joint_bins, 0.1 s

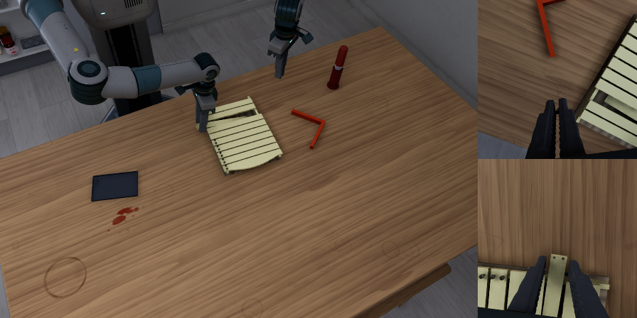R joints 82 -2 -101 89 -98 86 11, 510 110 44, -1 -12 -99, -99 14 -1, 34. L joints 69 68 -65 114 -95 98 75, 516 416 167, 0 0 -100, 51 -86 0, 6. Torso joints 681. Base. Camera 1363 -197 1133, -50 27 -82, 46 89 2

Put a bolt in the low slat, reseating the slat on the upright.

128 128 128 127 128 128 128 61 128 128 128 128 128 128 128 7 128 128 128 128
